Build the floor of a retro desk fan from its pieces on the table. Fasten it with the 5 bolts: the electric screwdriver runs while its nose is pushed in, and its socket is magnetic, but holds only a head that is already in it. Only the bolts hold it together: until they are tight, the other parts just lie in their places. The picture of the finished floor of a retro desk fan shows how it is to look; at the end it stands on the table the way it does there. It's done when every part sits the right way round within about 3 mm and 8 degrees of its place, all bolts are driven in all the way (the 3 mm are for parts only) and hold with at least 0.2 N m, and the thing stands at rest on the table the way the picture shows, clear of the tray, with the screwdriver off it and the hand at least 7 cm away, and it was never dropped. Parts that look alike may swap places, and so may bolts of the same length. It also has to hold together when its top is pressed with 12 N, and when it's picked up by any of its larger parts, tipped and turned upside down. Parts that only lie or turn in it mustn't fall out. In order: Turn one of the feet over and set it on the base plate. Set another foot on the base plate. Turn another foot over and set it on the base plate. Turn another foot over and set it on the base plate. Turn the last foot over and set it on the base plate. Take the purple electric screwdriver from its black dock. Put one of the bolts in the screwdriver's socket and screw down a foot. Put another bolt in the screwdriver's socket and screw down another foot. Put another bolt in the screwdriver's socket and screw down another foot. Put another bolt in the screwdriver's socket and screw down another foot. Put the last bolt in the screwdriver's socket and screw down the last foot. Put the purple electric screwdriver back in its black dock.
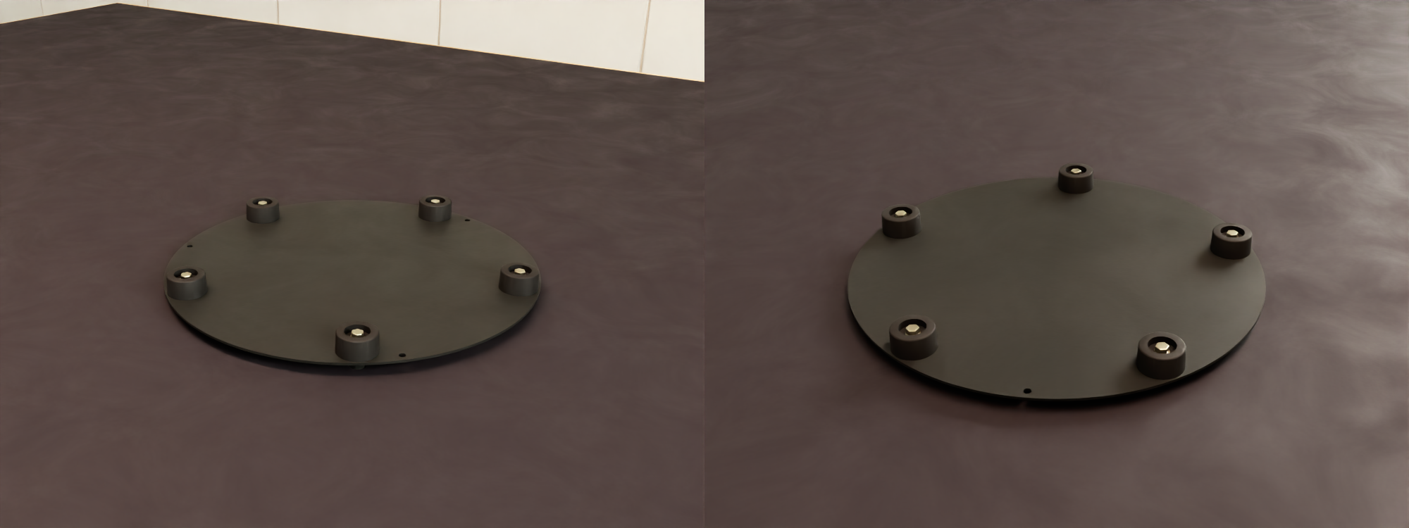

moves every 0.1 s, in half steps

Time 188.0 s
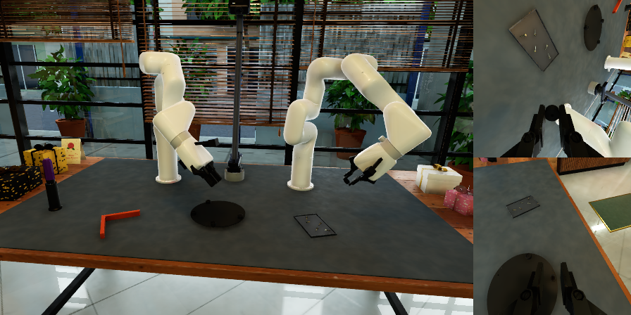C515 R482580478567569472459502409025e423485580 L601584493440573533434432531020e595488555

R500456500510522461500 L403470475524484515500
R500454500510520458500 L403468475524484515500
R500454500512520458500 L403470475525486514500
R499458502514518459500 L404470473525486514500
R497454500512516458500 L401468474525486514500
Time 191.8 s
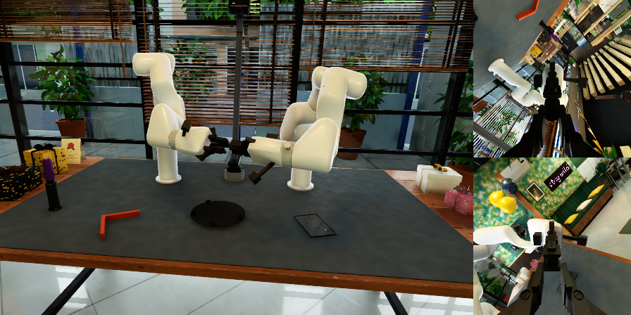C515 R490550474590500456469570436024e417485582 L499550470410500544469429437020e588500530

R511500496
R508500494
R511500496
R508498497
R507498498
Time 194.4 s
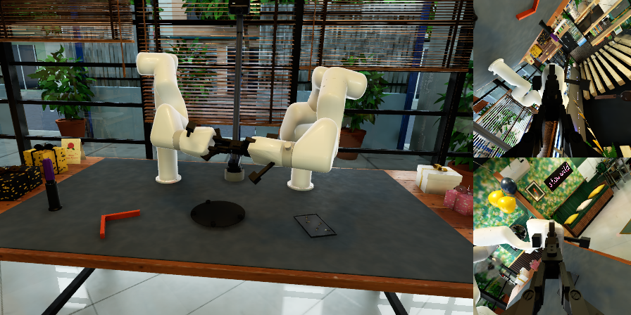C515 R493550473590500456469570436019e420485580 L499550470410500544469429437020e588500530

hold
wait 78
L500500500500500500514
L500500500500500500513
hold
hold
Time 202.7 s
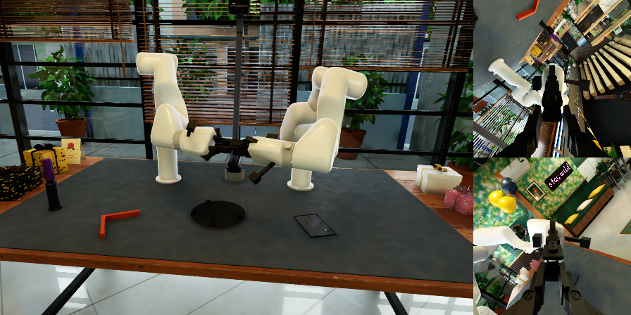C515 R494550473590500456469570436019e420485581 L500550470410500544469429437035e588500530

hold
hold
L504500498
L516500493
L534502485498500499500
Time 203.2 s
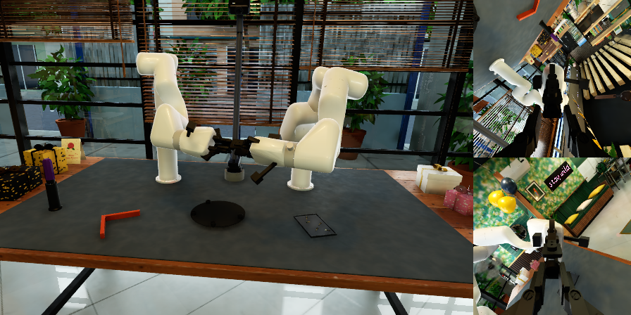C515 R493550473590500456469570436019e420485580 L502550469410500544469429437033e589500530

L551510480493500496500
R497500503 L561518484485502493476
R488504511497498503500 L556530496475504489500
R482510518494498510500 L544534506469504487500
R488522524489498525500 L537538516466506484500
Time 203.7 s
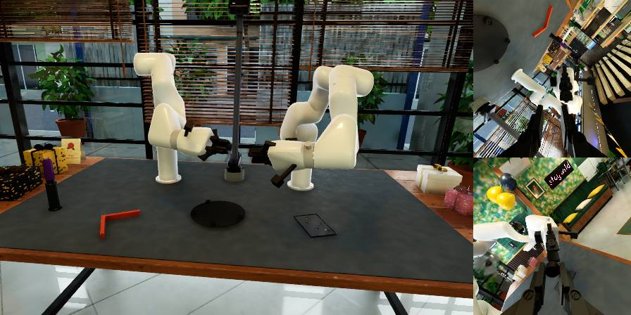C515 R491551475590503457465566434019e417485582 L516557467412517544461421453021e591499531

R502532528484496537500 L541540514466508481500
R508538531479492543500 L539540513467510483500
R509538529478490544500 L535538514469510484500
R510540532481488544500 L538540514467510483500
R511542533481484544500 L538538514467512483500
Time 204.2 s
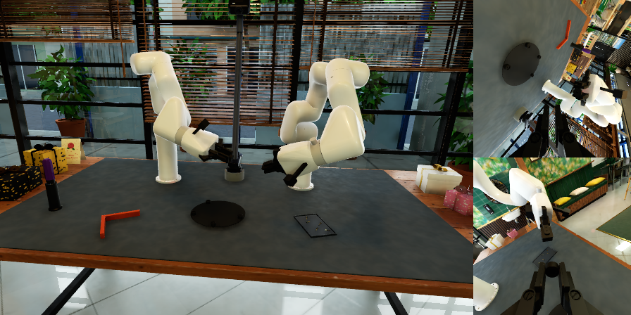C515 R493562484587531461452535420019e411484586 L526568471420544542446418482008e589494538

R509542529481482544500 L537538516470514482500
R509542529482482545500 L538538514470514482500
R507542529484482544500 L539536513469514481500
R507540529482480543500 L542538512469516481500
R508542531482476543500 L542538512469518481500
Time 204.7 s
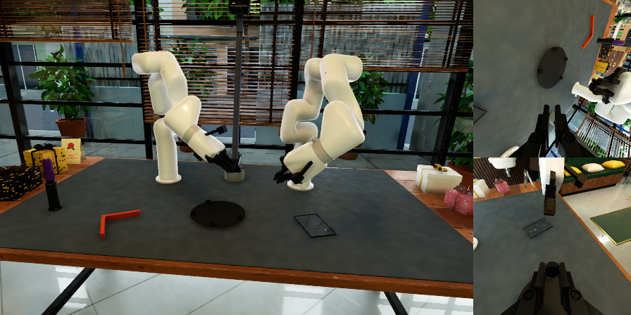C515 R495573492575558468461501408019e413484587 L537578475435567536433427514008e586490547

R508540531485474542500 L541540514472516481500
R508542531486474541500 L538536514473518479500
R509542529487472539500 L539536515476520479500
R510544532490468539500 L538536514473520479500
R507540529492468538500 L536540513476520479500
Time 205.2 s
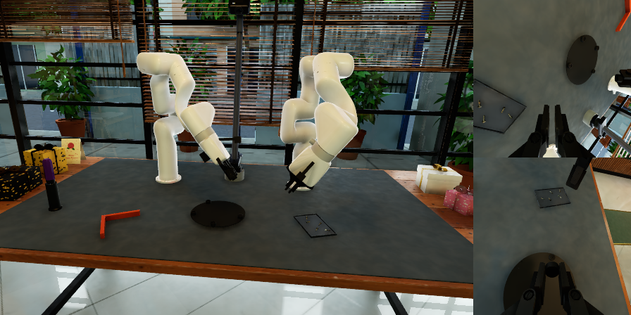C515 R497585500556580478491480402019e418484586 L548588479454585527427447542008e582487555

R505542531492466538500 L535540514477522478500
R507540532493466536500 L538540517477522478500
R505538528496466536500 L538538517477522478500
R505540531499464536500 L539538515479522479500
R505540531499462536500 L538538514480524477500
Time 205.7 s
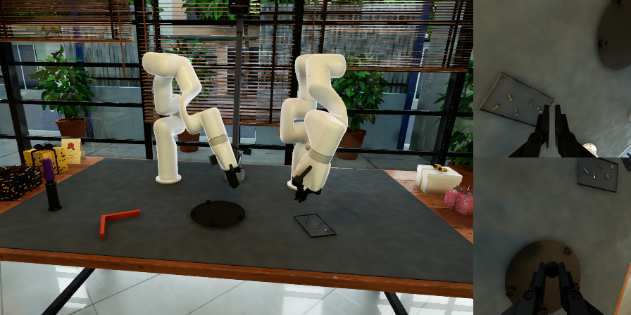C515 R499596509531595489530479407019e424485584 L559599482476596516430472566008e579485563

R507540532500462534500 L539536513480522477500
R507536532504462532500 L536536513481522476500
R507538532507460532500 L538536514484524476500
R505538528507464529500 L535538514485522477500
R503536524506470524500 L529538509487516481500
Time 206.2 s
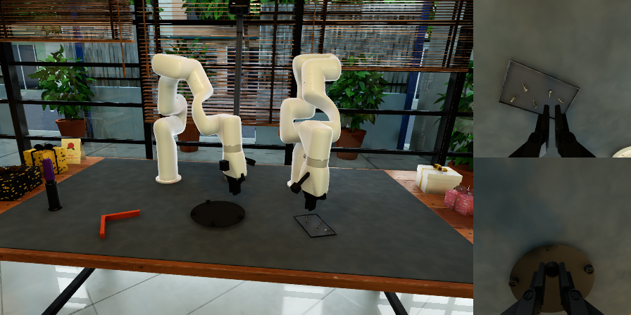C515 R500607517504600498564496423019e435487580 L569609486499600504443497582008e577484567

R503536515505480515500 L515538507493510489500
R500532506503492505500e529510496 L503534503498504496500
R499524502 L502524501
R500514500 L502514501
R500506500 L500504500
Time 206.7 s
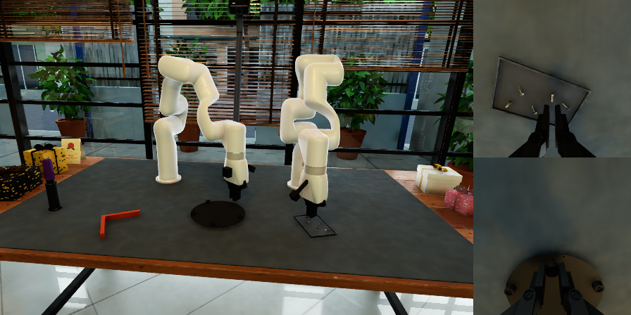C515 R500613518500600500569500428019e441490578 L570616486502600502445500584008e579485562

L500502500
hold
hold
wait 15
R500506500
R500510500
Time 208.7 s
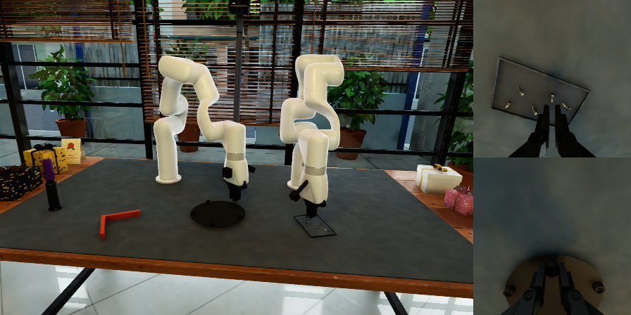C515 R500614518500600500569500428019e442490578 L570616486502600502445500584008e579485562

R500514500
R500512500
R499512502
R498512499
R498512499
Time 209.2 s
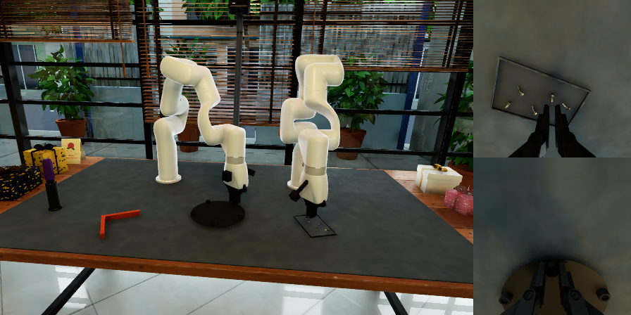C515 R500618518500600500569500428019e444491577 L570616486502600502445500584008e579485562

R500510500
R501506498
hold
R501504498
R500500500
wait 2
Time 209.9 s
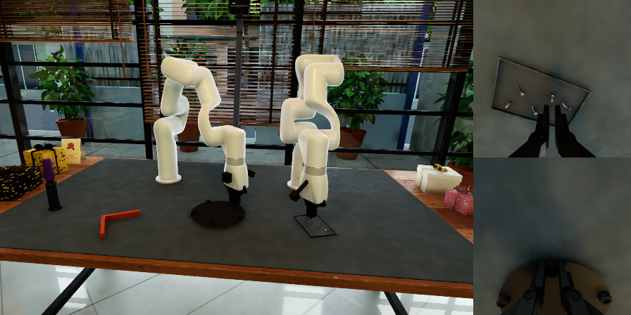C515 R500619518500600500569500428019e445491576 L570616486502600502445500584008e579485562

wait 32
R500500500500500500514
R500500500500500500505
hold
hold
hold
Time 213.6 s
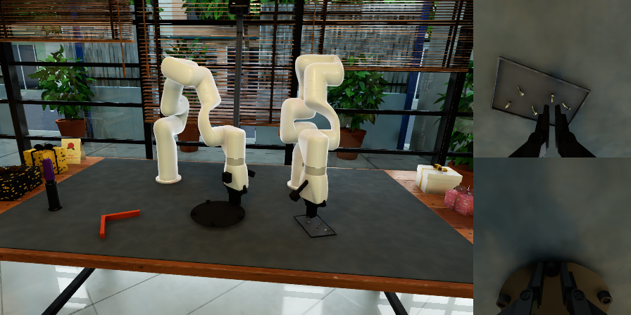C515 R500619518500600500569500428024e445491576 L570616486502600502445500584008e579485562

hold
R500494500
R500478500
R491460498500500500527
R464448499500504500500
R436444498500508500500
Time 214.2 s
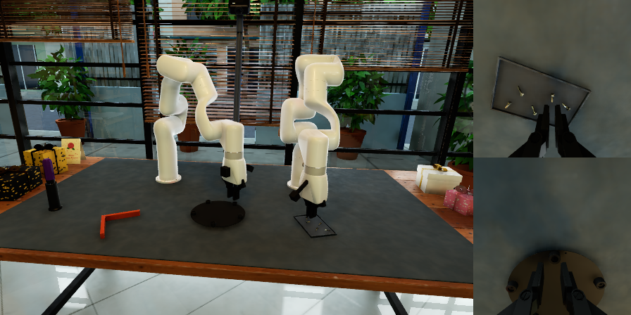C515 R497611518500600500568500427025e438488579 L570616486502600502445500584008e579485562

R419448496500510500500
R409452499502512501500
R405456497502512501500
R403462496502512501500
R400468496502512501500
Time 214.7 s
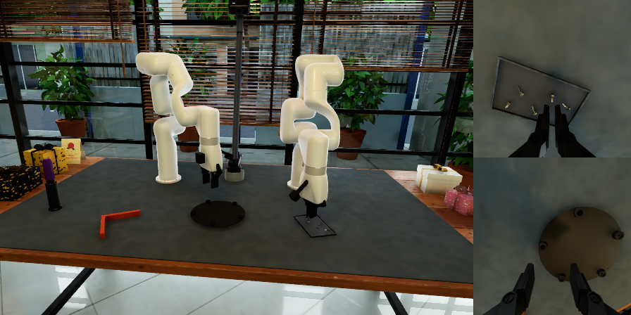C515 R476599517501600500561500421051e415484588 L570616486502600502445500584008e579485562

R396472498500512503500
R398478499500512503500e430510542
R399480498502514501500
R399480495502514501500
R403480493502512501500
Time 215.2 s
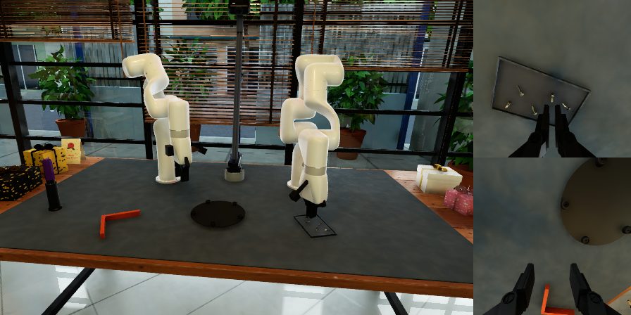C515 R445592516500600500550500413051e397487600 L570616486502600502445500584008e579485562

R400482494502512501500
R399482492500514503500
R400482494500514503500
R402480495500512500500
R397476494500514500500
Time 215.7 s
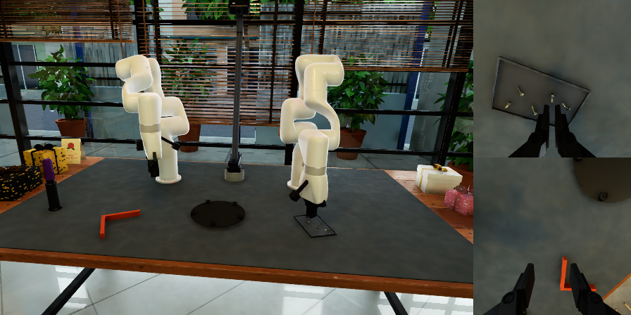C515 R421587515500600500541500409051e391491612 L570616486502600502445500584008e579485562

R403478496502512501500
R402478495502512501500e497508519
R402474495500512503500
R402472495500512503500
R400470494502512501500
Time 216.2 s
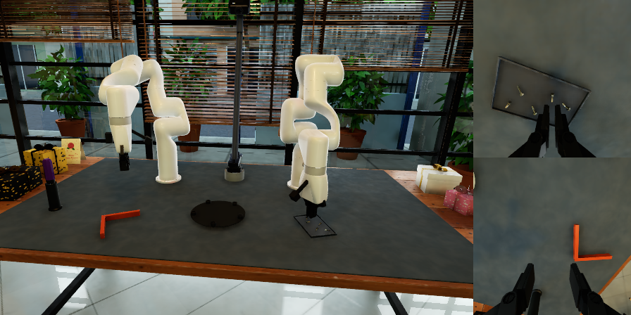C515 R391580514500600500529500404051e390493617 L570616486502600502445500584008e579485562

R399472495500514500500
R399472495500514500500
R400472494502512501500
R402470492500512503500e501492474
R400472494499512502500
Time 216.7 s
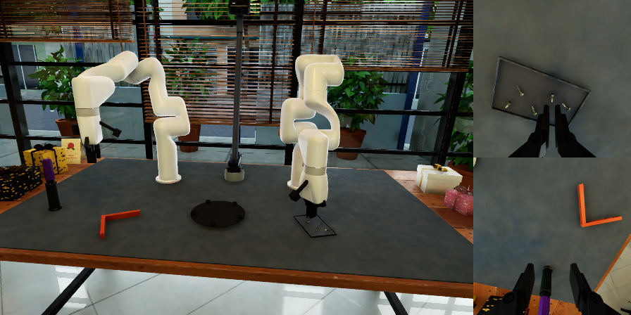C515 R364572512500600500517500401051e392491613 L570616486502600502445500584008e579485562

R400472494500512500500
R406472493500512500500
R403470493499512502500
R399472495500514500500
R409476496502512501500e496496444
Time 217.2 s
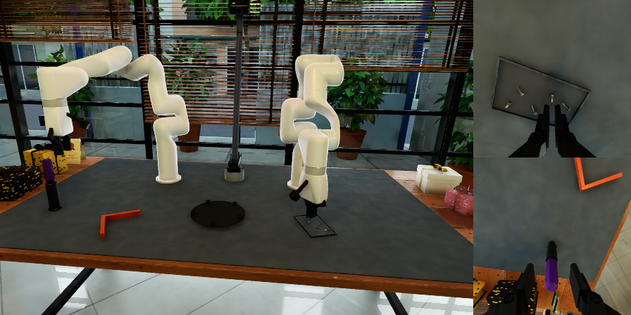C515 R337565511501600500505500400051e394488599 L570616486503600502445500584008e579485562

R416480497500510503500
R428494501499510502500
R463516500
R491528498
R500526497
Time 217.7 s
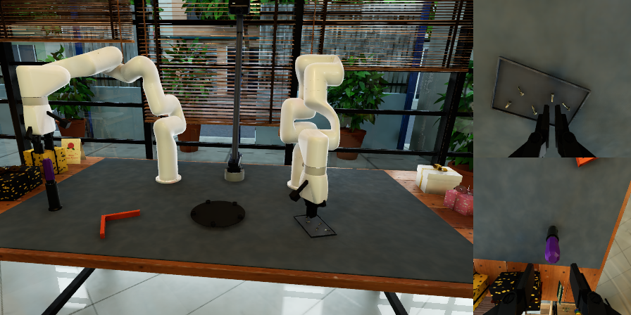C515 R323565510500600500499500400051e386490595 L570616486502600502445500584008e579485562

R499516502
hold
hold
hold
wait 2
R500500500
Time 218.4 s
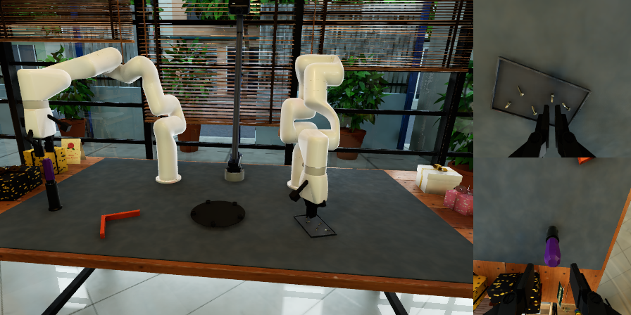C515 R323567510500600500499500400051e386490595 L570616486502600502445500584008e579485562

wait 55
R500504500
R501516498
R503530497
R503542497
R500550500e490504497
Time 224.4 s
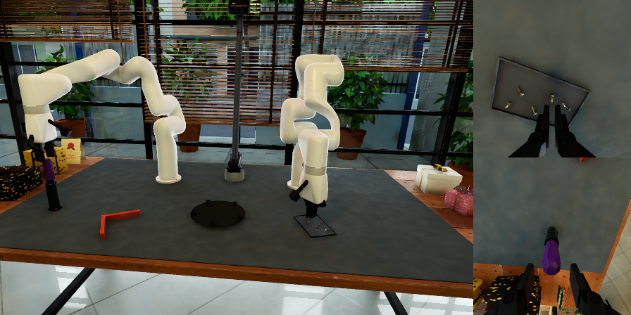C515 R323573510500600500499500400051e384491595 L570616486502600502445500584008e579485562

R500552503
R500548503
R500542503
R500530500
R501520498
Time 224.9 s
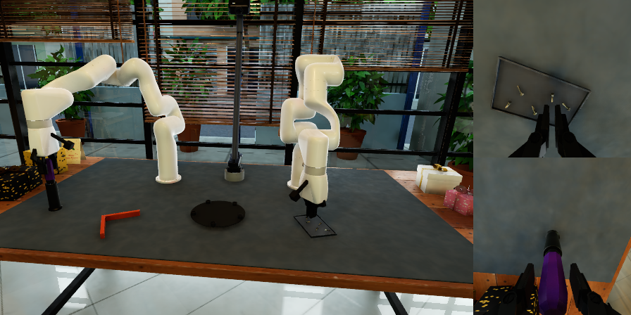C515 R323585510500600500499500400051e380493595 L570616486502600502445500584008e579485562

R500514500
hold
hold
R500500500500500500460
R500500500500500500460
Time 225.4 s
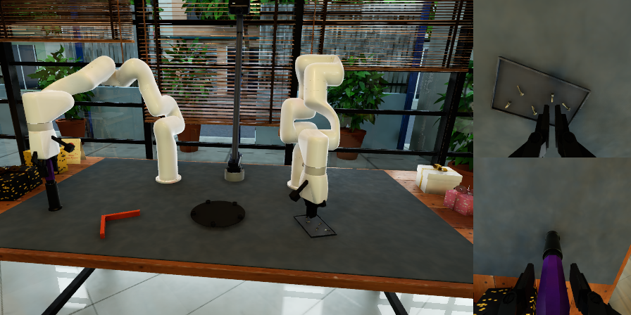C515 R323586510500600500499500400051e380494595 L570616486502600502445500584008e579485562

R500500500500500500460
R500500500500500500460
R500500500500500500460
R500500500500500500468
hold
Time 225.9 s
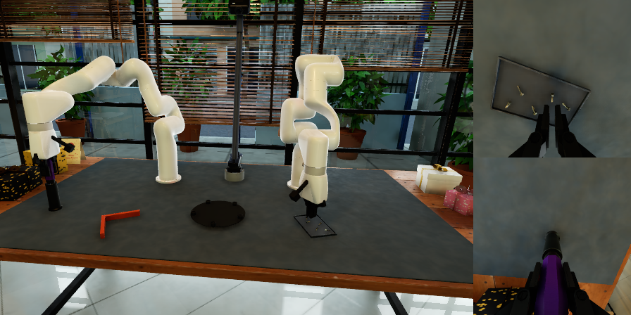C515 R323586510500600500499500400030e380494595 L570616486502600502445500584008e579485562

hold
hold
hold
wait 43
L500504500
L500510500500502500500
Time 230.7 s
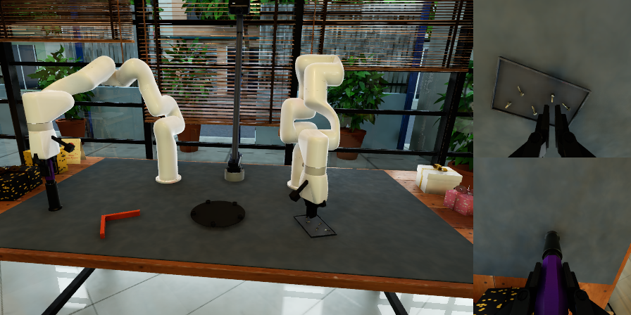C515 R323586510500600500499500400029e380494595 L570616486502600502445500584008e579485561

L500512500
L500512500500502500500
L500512500
L500512500498502499500
L500510500
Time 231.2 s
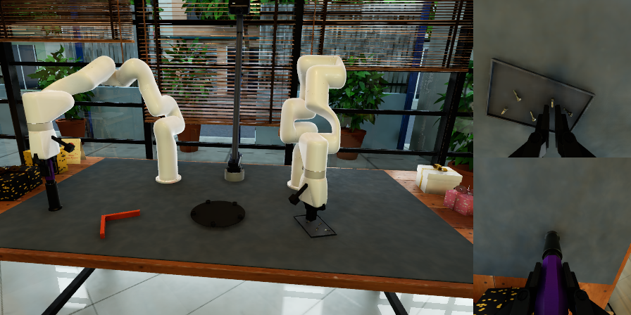C515 R323586510500600500499500400029e380494595 L570619486503600502447500585008e580486558

L499510502
L500508500
L500506500
hold
L500502500
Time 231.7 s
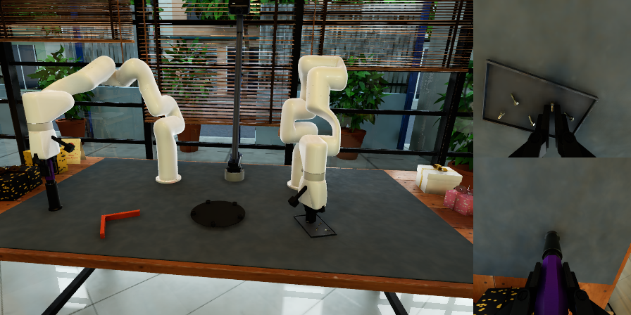C515 R323586510500600500499500400029e380494595 L570621486503600501447500585008e581486556

L500504500
hold
R500500500 L500500500
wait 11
L500500500500500500492
hold
hold
hold
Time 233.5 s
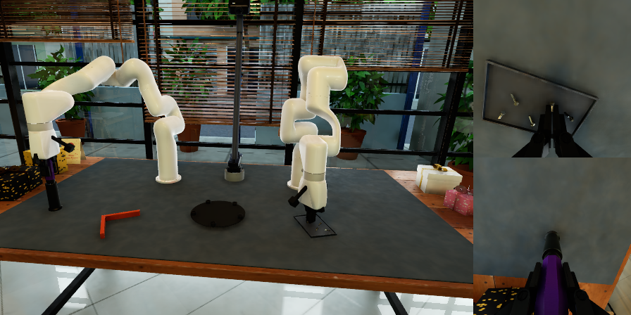C515 R323586510500600500499500400029e379494595 L570621486503600501447500585003e581486556

hold
hold
hold
hold
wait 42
R500488500 L499488502
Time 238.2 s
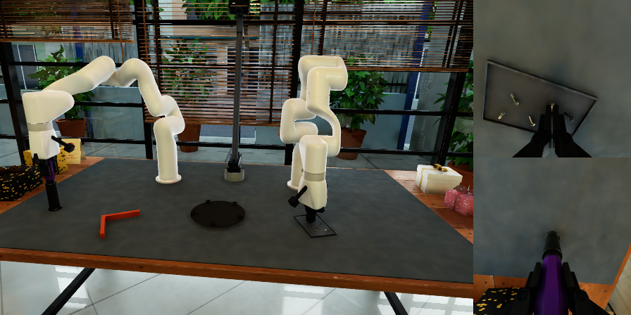C515 R323586510500600500499500400029e379494595 L570621486503600501447500585002e581486556

R500470500 L499472502502500501500
R500446500 L483456498505508507500
R498428499 L460450500511516512500
R498424499 L441450502514522517500
R498424499e524488494 L432456502519524521500
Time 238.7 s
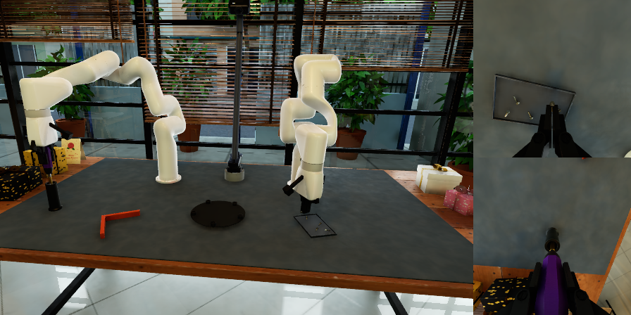C515 R323572510500600500499500400029e384491596 L563610487495600507456491589002e578485564

R500424500 L429464503517526523500
R500422500 L426470503515526526500
R508422499500498500500 L430478505515526529500
R527422497500494500500 L432486505515524529500
R548426493500488500500 L431490504513524527500
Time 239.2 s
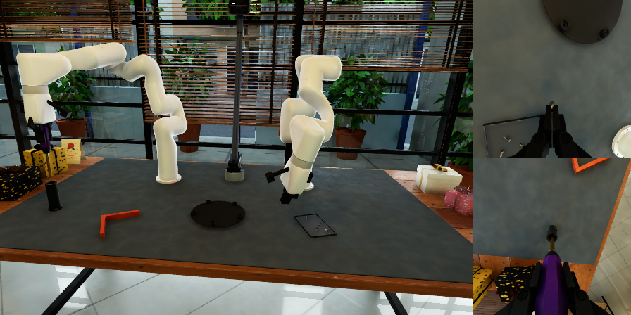C515 R326552510500600500501500400029e391488595 L544603488476594524482471594002e578486559

R569434493501484498500 L432492502513524527500
R583446492501482498500 L432492500511522528500
R592450491501480498500 L431494501509522529500
R596462493501480498500 L428494501508522531500
R601472489501478498500 L430494498510522532500
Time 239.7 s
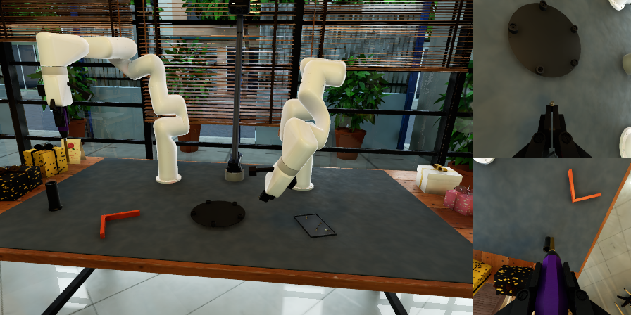C515 R348538508500600499518500402029e396487602 L525601488460582540512461591002e580490546

R603482488501478498500 L430494498510520532500
R600488488500478500500 L432492500507518532500
R600494488500478500500 L431492501505518534500
R598496490501478498500 L435492499505516534500
R601498489501478498500 L433492501505516534500
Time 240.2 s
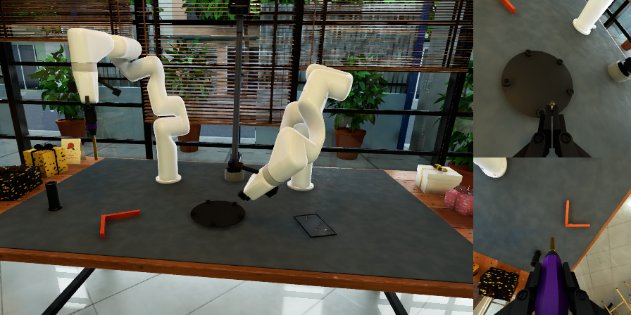C515 R375535504500600500538500408029e394489607 L505599488446565554540464584002e583498531

R598498490500478500500e490504502 L435490502505516534500
R601498489500478500500 L431490504504514535500
R601498489500478500500 L434490504504512535500
R605498488498478499500 L429488503503514537500
R601500489500478500500 L431488501503512537500
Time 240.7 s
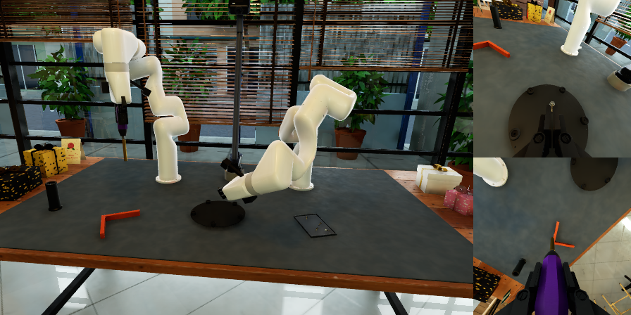C515 R403535502500600500556500417029e394489606 L487596489437543564562478575002e583511518

R596498490501478498500 L435488499503510537500
R597498488501478498500 L435486499503508537500
R591500489498480499500 L435486505501508533500
R590504490498480499500 L434486512501506527500
R587508490500480500500 L445486518503502518500
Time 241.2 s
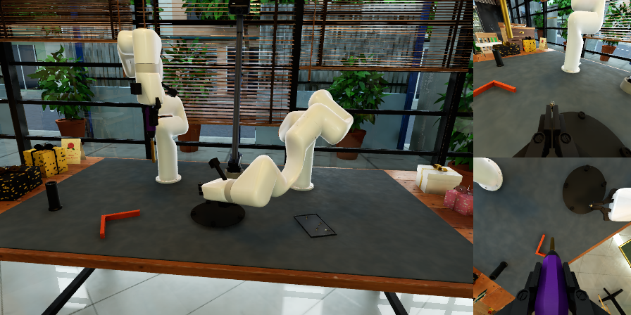C515 R429535499500600500572500430029e399486599 L469593490433521571572498569002e579525508

R584512491500482500500 L463490521501500508500
R576514494498484499500 L481496516
R569516493498484499500 L490494515
R565522495500486500500 L496496507
R561524494500488500500
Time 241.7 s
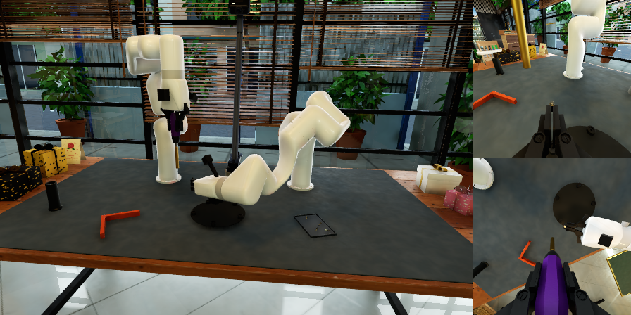C515 R449540497500600500582500442029e406485593 L463591494432519571572500569002e577525508

R552522495500488500500
R539516494500492500500
R528510495498494499500
R520506498
R508504499501498498500
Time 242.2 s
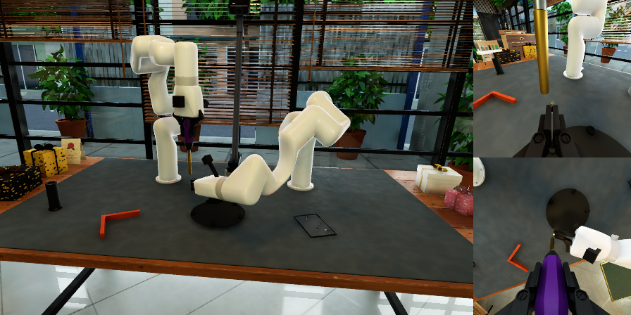C515 R459545495500600500586500448029e410484590 L463591494432519571572500569002e577525508

hold
R498498499
hold
hold
hold
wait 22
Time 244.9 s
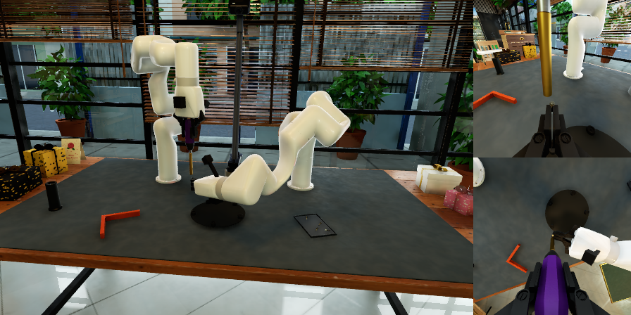C515 R460545495500600501586500449029e411484589 L463591494432519571572500569002e577525508

R502504501
R505510504
R506514505
R505510504
R500510503
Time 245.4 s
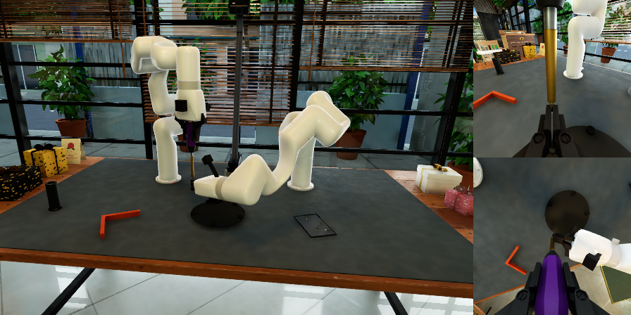C515 R461548496500600501586500449029e411484590 L463591494432519571572500569002e577525508

R499508502
R500504500500512500500
R500498500499528502500
R500498500499536502500
R500498500500538500500
